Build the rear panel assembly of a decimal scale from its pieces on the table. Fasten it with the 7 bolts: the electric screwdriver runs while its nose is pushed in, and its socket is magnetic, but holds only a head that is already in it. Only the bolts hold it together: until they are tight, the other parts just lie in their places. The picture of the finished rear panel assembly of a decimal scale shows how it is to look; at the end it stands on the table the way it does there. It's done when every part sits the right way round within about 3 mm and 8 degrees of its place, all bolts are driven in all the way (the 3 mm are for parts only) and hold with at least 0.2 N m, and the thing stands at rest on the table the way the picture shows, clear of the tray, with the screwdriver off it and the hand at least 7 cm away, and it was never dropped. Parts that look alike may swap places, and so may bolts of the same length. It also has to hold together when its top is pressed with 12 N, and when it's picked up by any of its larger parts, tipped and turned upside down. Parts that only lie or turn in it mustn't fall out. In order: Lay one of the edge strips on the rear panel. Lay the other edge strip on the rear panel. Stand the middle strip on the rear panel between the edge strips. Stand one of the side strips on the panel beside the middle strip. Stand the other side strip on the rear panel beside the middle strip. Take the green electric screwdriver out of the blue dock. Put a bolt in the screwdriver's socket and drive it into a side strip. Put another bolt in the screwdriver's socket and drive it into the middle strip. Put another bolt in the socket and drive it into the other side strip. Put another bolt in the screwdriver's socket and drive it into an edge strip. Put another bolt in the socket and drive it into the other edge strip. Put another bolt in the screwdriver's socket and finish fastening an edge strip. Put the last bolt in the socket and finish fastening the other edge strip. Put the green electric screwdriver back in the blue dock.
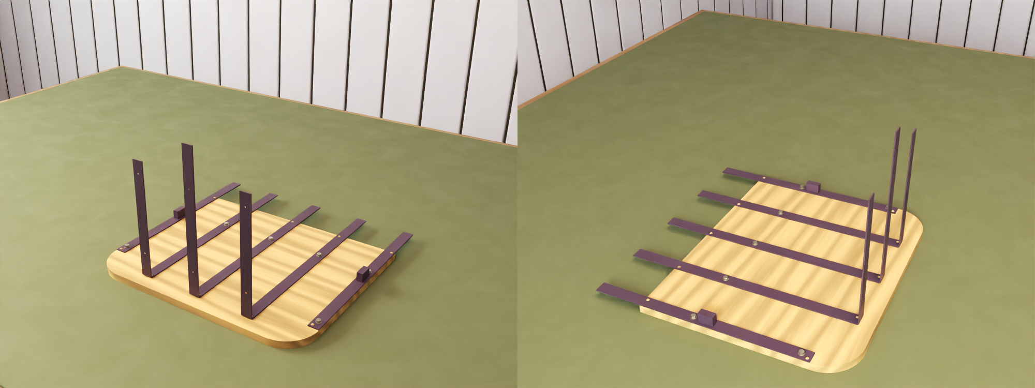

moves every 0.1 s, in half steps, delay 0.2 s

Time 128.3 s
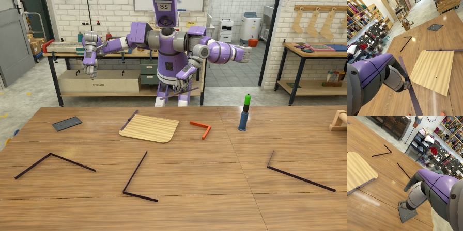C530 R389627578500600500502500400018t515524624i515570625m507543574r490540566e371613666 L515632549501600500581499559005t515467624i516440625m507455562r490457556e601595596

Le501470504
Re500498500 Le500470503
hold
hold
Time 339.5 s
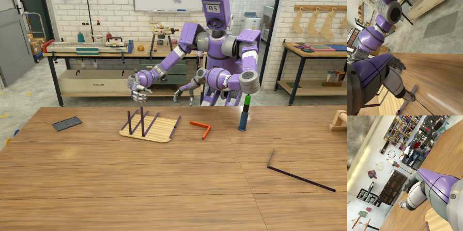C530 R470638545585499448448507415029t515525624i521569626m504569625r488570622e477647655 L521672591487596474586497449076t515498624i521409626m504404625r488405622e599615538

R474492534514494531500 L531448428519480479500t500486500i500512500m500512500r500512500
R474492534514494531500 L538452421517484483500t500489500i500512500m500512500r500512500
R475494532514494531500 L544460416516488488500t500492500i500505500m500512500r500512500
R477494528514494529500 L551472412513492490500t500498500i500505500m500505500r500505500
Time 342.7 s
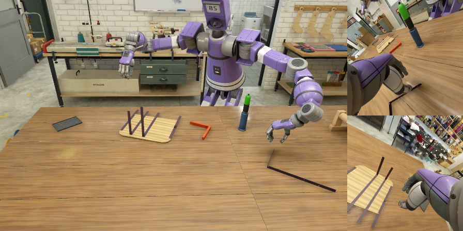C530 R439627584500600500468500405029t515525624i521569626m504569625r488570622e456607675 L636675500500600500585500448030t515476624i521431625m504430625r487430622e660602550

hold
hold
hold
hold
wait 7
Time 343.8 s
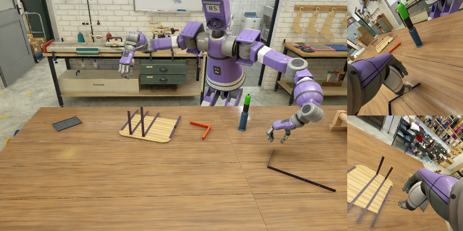C530 R439627585500600500468500405029t515525624i521569626m504569625r488570622e456607676 L636675500501600500585500447030t515476624i521431625m504430625r487430622e660602550

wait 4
L500504500
L501520504
L501538507500498500500
L503550509
L504554510
L503548509
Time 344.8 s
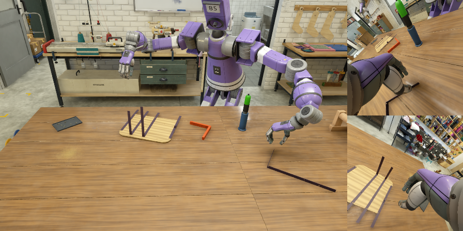C530 R439627585500600500468500405029t515525624i521569626m504569625r488570622e456607676 L636679501500600500585500448030t515476624i521431625m504430625r487430622e660603550

L501538504
L500530500
L500526500
L500514500499498499500
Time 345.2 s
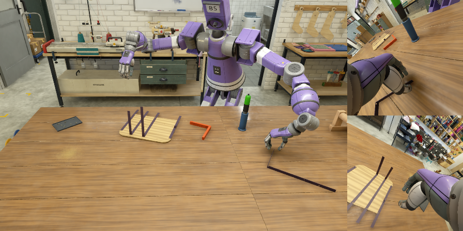C530 R439627585500600500468500405029t515525624i521569626m504569625r488570622e456607676 L636689503500600500585500448030t515476624i521431625m504430625r487430622e658608549

hold
R500498500 L500500500500500500500
L500500500t500496500i500503500m500504500r500504500
Lt500495500i500504500m500505500r500505500
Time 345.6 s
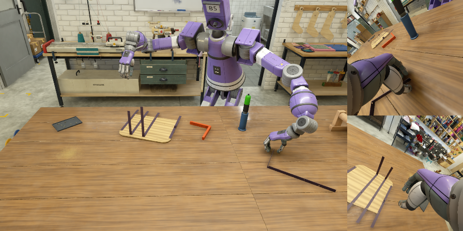C530 R439627585500600500468500405029t515525624i521569626m504569625r488570622e456607676 L636692503501600500586499449030t515476624i521431625m504430625r487430622e656609549

Lt500495500i500505500m500505500r500505500
Lt500495500i500505500m500505500r500505500
Lt500496500i500505500m500505500r500505500
Lt500496500i500505500m500505500r500505500
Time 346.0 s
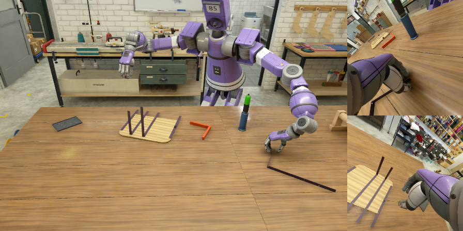C530 R439627585500600500468500405029t515525624i521569626m504569625r488570622e456607675 L636692503501600500586499448022t515471624i521435625m504435625r487435622e656610549

Lt500496500i500505500m500505500r500505500
Lt500496500i500505500m500505500r500505500
Lt500495500i500505500m500505500r500505500
Lt500495500i500505500m500505500r500505500
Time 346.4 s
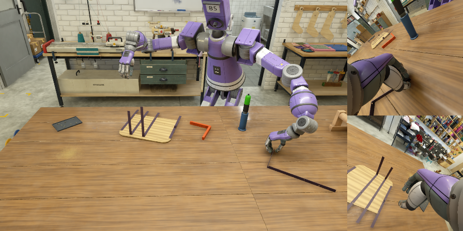C530 R439627585500600500468500405029t515525624i521569626m504569625r488570622e456607675 L636692503501600500586499448010t515466624i521441625m504441625r487441622e656610549

Lt500495500i500505500m500505500r500505500
Lt499495500i500504500
Lt500497499i500502499m500501499r500502499
Lt501492497i499504498m500502498r501503499
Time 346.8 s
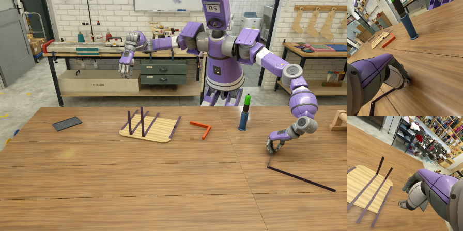C530 R439627585500600500468500405029t515525624i521569626m504569625r488570622e456607675 L636692503501600500586499448000t516461625i521447626m504447626r487447622e656610549

Lt501487495i499506497m500503498
Lt501488495
Lt501487495i500507497m501504498
hold
Li499506498
hold
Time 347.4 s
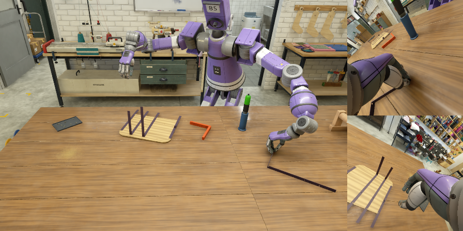C530 R439627585500600500468500405029t515525624i521569626m504569625r488570622e456607675 L636692503501600500586499448000t515460624i521448625m504448625r488448622e656610549

hold
Lr500503498
L499500499500498500500
L494500497500496500500
L490500496500494500500
L487500496500492500500r501502499
L483498494500488500500m500504499
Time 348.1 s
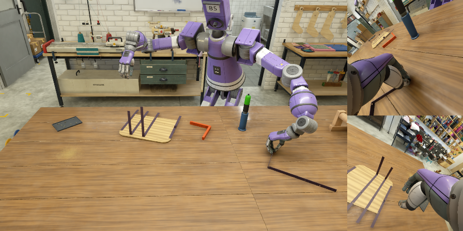C530 R439627585500600500468500405029t515525624i521569626m504569625r488570622e456607676 L636692502501600500586499450000t515460624i520448625m505448625r487448622e656610549

L480498494500486500500
L472498491499482501500
L469500488499480501500
L462500487500476500500
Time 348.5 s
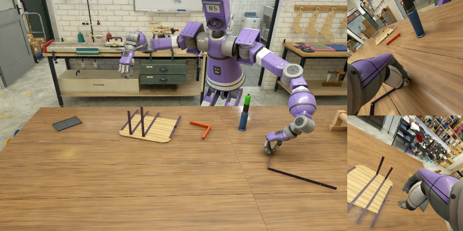C530 R439627585500600500468500405029t515525624i521569626m504569625r488570622e456607675 L632692501501600500591499458000t515460624i520448625m504448626r488448622e657609549

L458500485500474500500
L454500484500470500500
L449500482500468500500r500501499
L448500481499468501500
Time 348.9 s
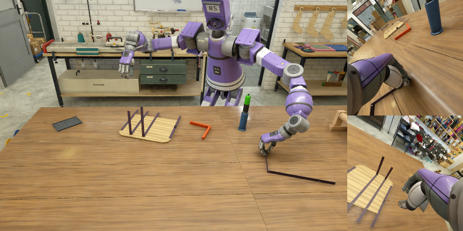C530 R439627585500600500468500405029t515525624i521569626m504569625r488570622e456607675 L623692498501600500597499475000t515460624i520448625m504448626r488448621e657609549

L448500481499468501500
L449500482500468500500
L448500484500468500500r500499500
L447500482499468501500
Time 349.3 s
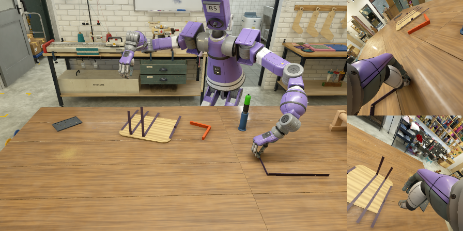C530 R439627585500600500468500405029t515525624i521569626m504569625r488570622e456607675 L612692494501600500600499498000t515460624i520448625m504448626r488449621e657608549

L448502481499468501500t502488496
L447502482500466500500e485492487
L449500482500468500500
L447500482500468500500
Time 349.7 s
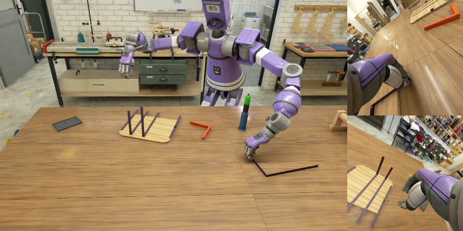C530 R439627585500600500468500405029t515525624i521569626m504569625r488570622e456607675 L601692490501600500597499523000t516460624i520448625m504449625r488448621e655608548

L448502484499468499500
L447500482499468499500
L445500481500466500500
L447500479500466500500e452474474
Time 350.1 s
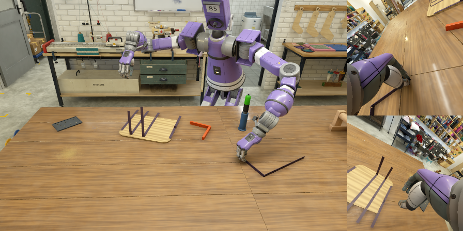C530 R439627585500600500468500405029t515525624i521569626m504569625r488570622e456607675 L589692487502600500589499545000t516460624i520448625m504449626r488448621e651606544

L448500481500468500500
L447500482499466501500t501487496e447480476
R500502500 L449500482500466500500
L448500481500468500500e458514488
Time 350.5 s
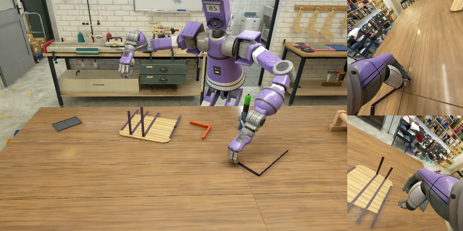C530 R439627585500600500468500405029t515525624i521569626m504569625r488570622e456607675 L577692482501600500576499565000t516460624i520448625m504448626r488448621e641602539

L447500479500466500500m500504498
L449500479500466500500t501488495
L448500481497466500500
L448500481497466500500
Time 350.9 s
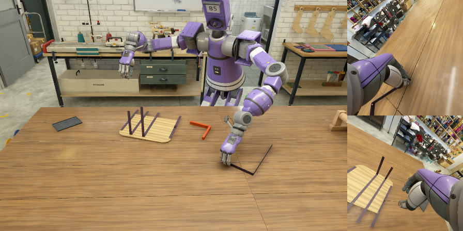C530 R439627585500600500468500405029t515525624i521569626m504569625r488570622e456607675 L566692478501600501558499582000t516460625i520448625m504448626r488447621e631603536

L448500481500466500500
L449500482500468500500t501488496i500506498
L451500481500468500500
L455500482500470500500
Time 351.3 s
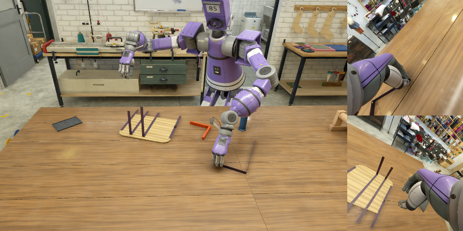C530 R439627585500600500468500405029t515525624i521569626m504569625r488570622e456607675 L555692474501600500537500593000t515460624i520448625m504448626r488447621e620607535

L458500485500472500500i500505498
L463500488499476499500
L469500488499482499500r500502499
L478500491500486500500m500505497
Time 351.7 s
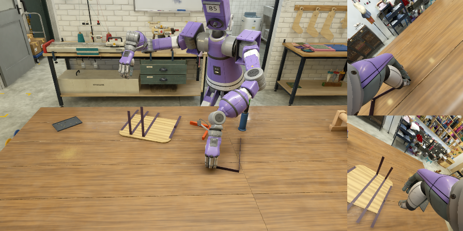C530 R439627584500600500468500405029t515525624i521569626m504569625r488570622e456607675 L545692470500600500516500599000t515460624i521449625m504448626r488446621e606611536

L480500494500488500500
L487502496500490500500
L492502497
L494500497499496499500
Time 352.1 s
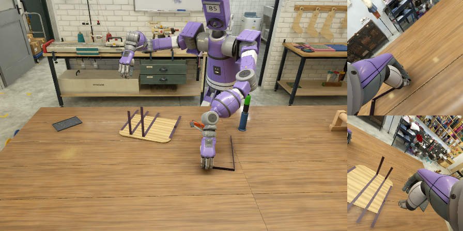C530 R439627584500600500468500405029t515525624i521569626m504569625r488570622e456607675 L540692469501600500506500600000t515460624i521449625m504448626r487446621e596613538

L493498498500496500500t501489496i500504498m500504498
L496500499500496500500t500496498i500502499m500502499r500501500
Lt500501500i500499500m500499500r500499500
Lt500501500
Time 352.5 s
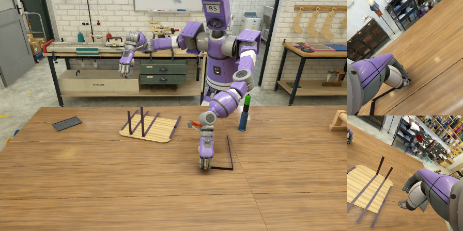C530 R439627585500600500468500405029t515525624i521569626m504569625r488570622e456607675 L539692468501600500503500600000t515460624i522448625m503447626r487446621e592614539

Lt500501500i500498500m500498500r500498500
Lt500502500i500498500m500498500r500497500
Lt500504500i500495500m500495500r500495500
Lt500509500i500489500m500490500r500491500
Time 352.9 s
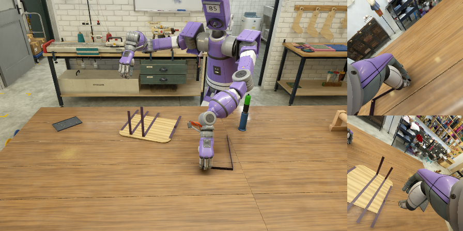C530 R439627585500600500468500405029t515525624i521569626m504569625r488570622e456607675 L539692468501600500502500600001t515462624i521447625m503446626r487445621e592614539

Lt500513500i500486500m500488499r500488500
Lt500509500m500490500
hold
hold
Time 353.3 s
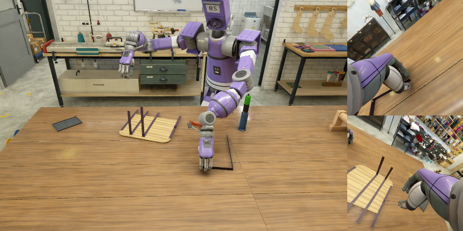C530 R439627585500600500468500405029t515525624i521569626m504569625r488570622e456607675 L539692468501600500503500600024t515473624i521434625m503434625r487433621e592614539

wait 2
L500498500t500501500i500499500m501499500r500499500
L500486500t500507500i500493500m501493500r500493500
L500470500
L500454500e517464486
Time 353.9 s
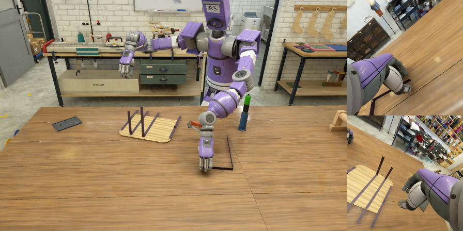C530 R439627585500600500468500405029t515525624i521569626m504569625r488570622e456607675 L539692468501600500503500600030t515476624i521431625m504430626r487430621e592614539

L501448499
L500452500
L500464500
L500480500
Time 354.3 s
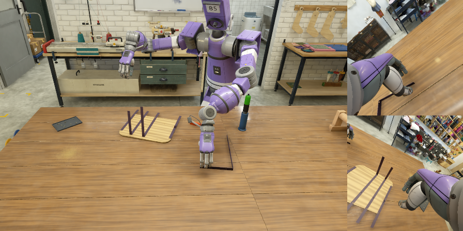C530 R439627585500600500468500405029t515525624i521569626m504569625r488570622e456607675 L539683468501600500502500600043t515482624i521424625m504424626r487424621e595608537

L500494500
hold
hold
hold
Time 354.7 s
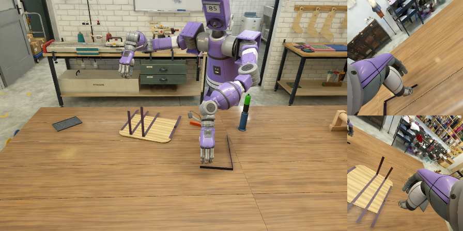C530 R439627585500600500468500405029t515525624i521569626m504569625r488570622e456607675 L539679468501600500502500600043t515482624i521424625m504424626r487424621e597605536

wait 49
Rt500503501i500496500m500498501r500497500 L503498500t500495500i500503500m500504500r500503500
R500500500500498500500t500503499i500497499m499500500r500496500 L514494500500502503500t500493500i500505500m500506500r500505500
Rt501514497i500492498m500496499 L527490499499504504500
Rt502522493i500487497m500493498 L535488499500506506500t500499500i499500500m500501500r500504500
Rt502520494i500489497 L535488499501506507500t501494499i499503500m500502499
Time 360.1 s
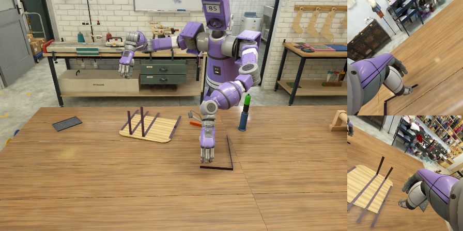C530 R438627585500600500469500405025t515527624i521566625m504568625r488567622e456607676 L540678468500600500503500600036t515478624i521427625m504427626r487426621e599604535

Rt501510497m500496499 L530490499t501489498i500506499m500504499
Rt498484505i500509502m500503501 L520492500500504503500t501488497i500507499
Rm500504502 L511496500t500505501i500499501m500500501
Rt499486504i500507502 Lt499509502i500497501m500498501
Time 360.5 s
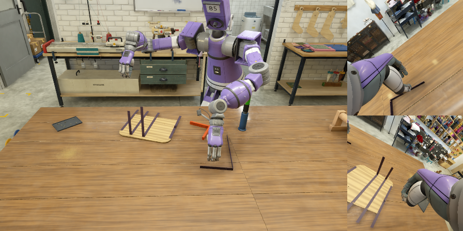C530 R439627585500600500469500405000t517546619i521556623m504561623r488566622e456607675 L547676468496600500507500600025t515471624i521431625m504431625r487430621e609602534

hold
hold
hold
hold
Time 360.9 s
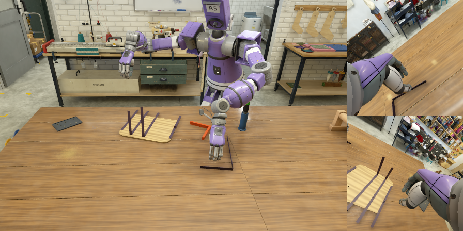C530 R439627585500600500469500405021t515529624i521565625m504565625r488566622e456607676 L548675468496600500508500600029t515475625i521431625m504431626r487430621e612602534

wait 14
L500512500
L500530500
L497546500e482520504
L497554500
L497552500
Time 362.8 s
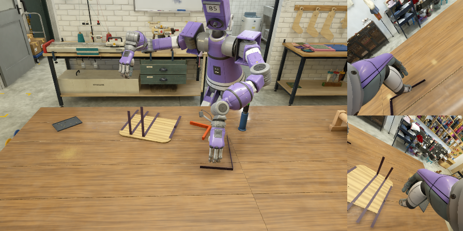C530 R439627585500600500469500405021t515529624i521565625m504565625r488566622e456607675 L548679468496600500508500600030t515475625i521431625m504431626r487430621e611604534

L500544500
L499534501
L499528501
L499520501
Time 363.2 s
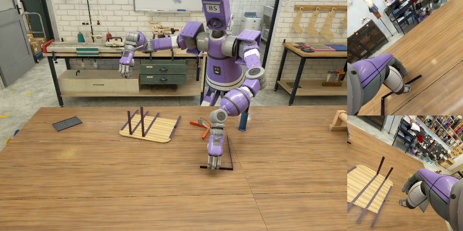C530 R439627585500600500469500405021t515529624i521565625m504565625r488566622e456607676 L548689468496600500508500600030t515475625i521431625m504431626r487430621e606609535

hold
hold
Lt500497500i500502500m500502500
Lt500494500i500505500m500506500r500504500
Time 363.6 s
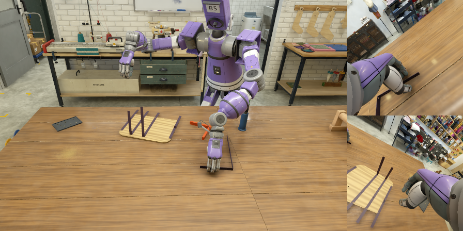C530 R439627585500600500469500405021t515529624i521565625m504565625r488566622e456607676 L548693468496600500508500600030t515475625i521431625m504431626r487430621e605612536

Lt500494500i500505500
Lt500495500i500506500m500506500r500505500
Lt500495500i500506500m500506500r500505500
Lt500495500i500506500m500506500r500504500
Lt500495500i500506500m500506500r500505500
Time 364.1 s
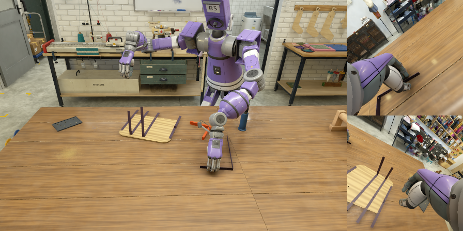C530 R439627585500600500469500405021t515529624i521565625m504565625r488566622e456607676 L548692468496600500508500600018t515469625i521437626m504437626r487435621e605612536

Lt500495500i500506500m500506500r500505500
Lt500495500i500506500m500506500r500505500
Lt500495499i500506499m500505499r500505500
Lt500498499i500502499m500502499r500506500
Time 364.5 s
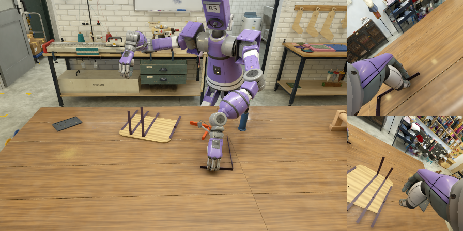C530 R439627585500600500469500405021t515529624i521565625m504565625r488566622e456607676 L548692468496600500508500600004t515463625i521444626m504445626r487441621e605612536

Lt500494497i500503498m500502498r500509500
Lt501489496i499505498m500503498
Lt501487496i499506498r501502499
Lr501504498
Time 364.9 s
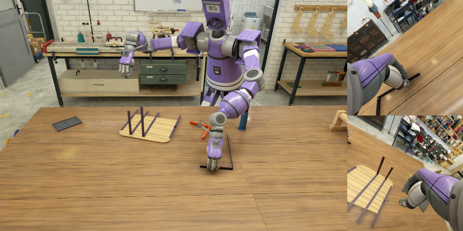C530 R439627585500600500469500405021t515529624i521565625m504565625r488566622e456607676 L548692468496600500508500600000t515461624i521448625m504447626r487448622e605612536

hold
Lt501489496r501503498
Lr501503498
Lr501503499
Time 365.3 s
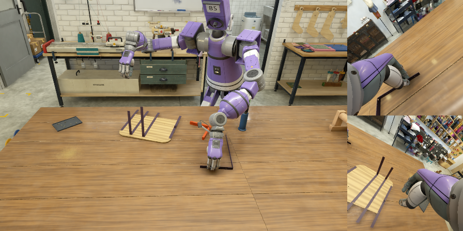C530 R439627585500600500469500405021t515529624i521565625m504565625r488566622e456607676 L548692468496600500508500600000t515460624i520448625m504448625r487449622e605612536

Lr500502499
hold
Lr501503499
hold
hold
hold
Lr500503498
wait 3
Lm500502499
L499500501501502501500
L494496508501510504500
L494490511501514510500
R500500500 L500478506502512523500
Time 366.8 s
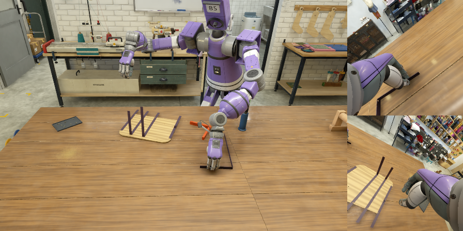C530 R439627585500600500469500405021t515529624i521565625m504565625r488566622e456607676 L547692468495600500509500600000t515460624i520448625m504448625r487449622e605612536

L510470502505506531500
L518466499505502537500e565486498
L520468498506500538500i500507497
L520470498508500540500
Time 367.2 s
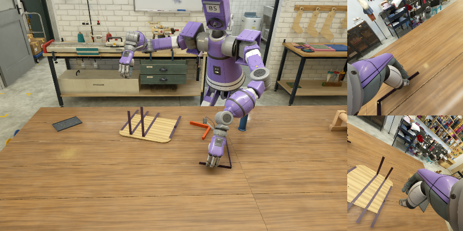C530 R439627584500600500469500405021t515529624i521565625m504565625r488566622e456607676 L547688470481598503516500599000t515460624i520447625m504448625r487450621e614610535

L521472499508500540500
L524470496506500538500
L527472496506500538500
L528478495506500538500
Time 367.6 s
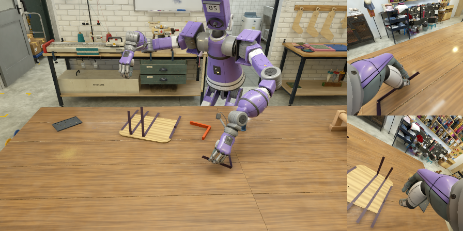C530 R439627585500600500469500405021t515529624i521565625m504565625r488566622e456607676 L550681470454589508517500599000t515460624i521448625m504448625r487450621e627609536

L530480493506500538500
L531482495506500538500
L534482495506500538500
L535484496508500540500
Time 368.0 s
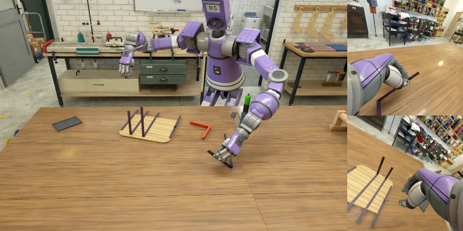C530 R439627585500600500469500405021t515529624i521565625m504565625r488566622e456607676 L555675469432572512517500599000t515460624i521448625m504448625r487450621e636615541

L534484498506502538500m500501500
L535478496505502540500
L534468495506500541500e491544522
L535454494508500540500i500506498m500502499e491538520
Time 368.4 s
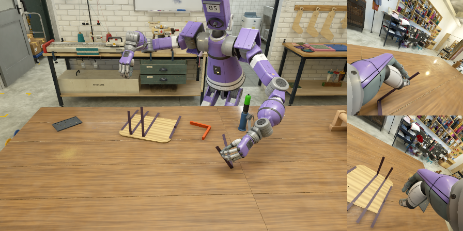C530 R439627584500600500469500405021t515529624i521565625m504565625r488566622e456607676 L562670468415550514517500599000t515460624i521448625m504448625r487450621e640628547

L531438498506502535500
L517416503505504528500i499505498e513504510
L504400510504506521500
L493394515504508513500
